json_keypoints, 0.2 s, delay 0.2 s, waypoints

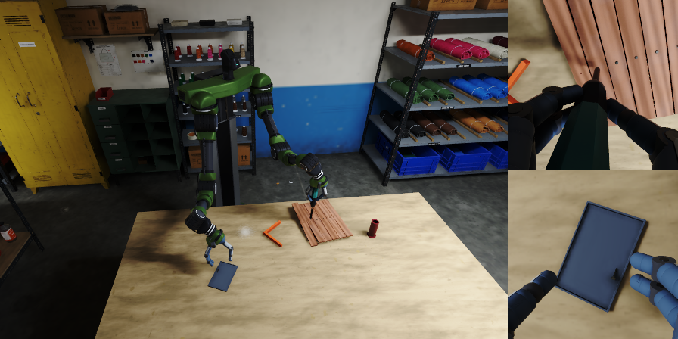R 583 -576 845, 41 -16 -90, -59 -80 -13, 70, tips 0 -44 144, 12 43 145, -12 43 145. L 704 -13 957, -8 -6 -100, 79 60 -10, 18, tips 0 17 144, 12 -18 147, -12 -18 146. Base. Camera 1353 -1098 2000, -59 58 -57, 71 71 -1
{"right": {"points": [534.2, -557.4, 952.5, 609.9, -540.4, 850.5, 556.9, -612.4, 839.0], "thumb": [0.0, -44.3, 144.0], "index": [11.5, 43.0, 144.9], "middle": [-11.5, 42.8, 144.9]}, "left": {"points": [713.6, -6.0, 1076.2, 719.4, -1.5, 955.0, 689.2, -24.4, 958.6], "thumb": [0.0, 17.1, 143.8], "index": [11.5, -18.0, 146.6], "middle": [-11.5, -18.1, 146.3]}, "base": [0.0, 0.0, 0.000]}

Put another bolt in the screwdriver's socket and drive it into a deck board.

{"right": {"points": [533.4, -556.8, 952.2, 609.7, -540.5, 850.5, 556.9, -612.4, 839.1], "thumb": [0.0, -43.4, 143.7], "index": [11.5, 42.9, 144.9], "middle": [-11.5, 42.7, 145.0]}, "left": {"points": [714.5, -6.1, 1074.3, 714.3, -6.1, 953.8, 696.1, -20.0, 956.0], "thumb": [0.0, -5.1, 133.7], "index": [11.5, 3.8, 137.6], "middle": [-11.5, 2.3, 137.8]}, "base": [0.0, 0.1, 0.001]}
